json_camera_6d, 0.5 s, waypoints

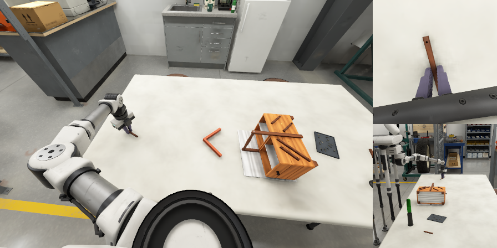R -333 39 817, 0 66 75, 53 -64 56, 11. Base. Head 5 49. Camera 655, 0 -65 -76
{"arm": {"position": [-0.333, 0.039, 0.817], "rotation": [-0.845, -0.404, 0.350, 0.534, -0.637, 0.556], "gripper": 0.011}, "base": [0.000, 0.000, 0.000], "head": [0.094, 0.857]}

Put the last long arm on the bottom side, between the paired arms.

{"arm": {"position": [-0.332, 0.032, 0.809], "rotation": [-0.846, -0.405, 0.348, 0.534, -0.638, 0.555], "gripper": 0.008}, "base": [0.000, 0.000, 0.000], "head": [0.095, 0.857]}
